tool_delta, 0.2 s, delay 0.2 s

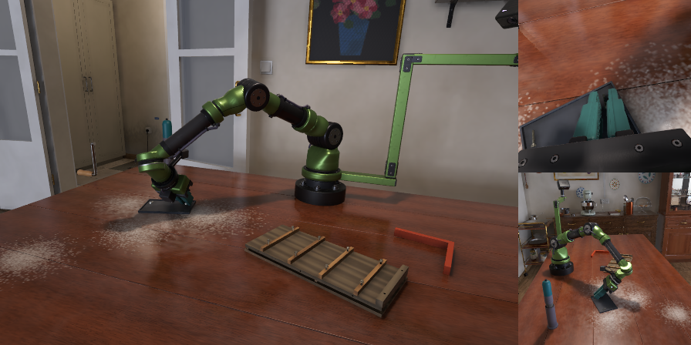R -213 349 901, 22 70 68, 95 0 -31, 13. Camera 371, 1 27 96, 100 -3 0

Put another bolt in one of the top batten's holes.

R499500501500500500487
